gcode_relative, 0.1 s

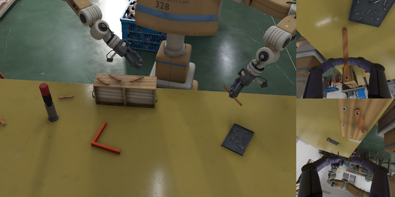R 396 -84 981, 0 78 -63, -95 -20 -24, 29, tips 0 -23 130, 0 22 131. L 403 313 912, 4 -41 -91, 99 -9 9, 7, tips 0 12 130, 0 -11 130. Base. Camera 1387 184 1781, -69 -17 -70, -25 97 1

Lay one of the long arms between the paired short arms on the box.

T1 G91 G1 X0.8 Y1.1 Z4.5 A2.3 B0.9 C-0.7 S28.5
T2 G91 G1 X0.2 Y-14.1 Z6.9 A-2.2 B0.2 C0.2 S0.0
